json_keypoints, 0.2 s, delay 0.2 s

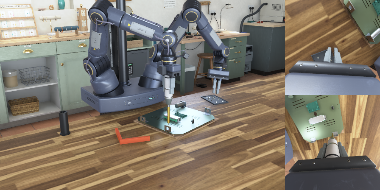R 473 -43 205, 0 0 -100, 100 3 0, 35. L 327 390 82, 14 -26 -95, -57 -81 14, 9. Base. Camera 1546 -836 614, -81 50 -31, 53 85 -2
{"right": {"points": [472.6, -43.1, 324.6, 445.3, -44.1, 204.6, 500.3, -42.7, 204.7]}, "left": {"points": [310.1, 421.2, 196.4, 318.6, 377.8, 83.9, 335.2, 401.6, 79.8]}, "base": [0.0, 0.0, 0.000]}

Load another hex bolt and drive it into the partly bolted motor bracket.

{"right": {"points": [472.4, -42.6, 311.1, 462.7, -43.2, 191.0, 482.7, -42.6, 191.1]}, "left": {"points": [294.9, 428.6, 178.2, 292.9, 408.4, 59.0, 305.1, 435.3, 57.9]}, "base": [0.1, -0.2, 0.000]}
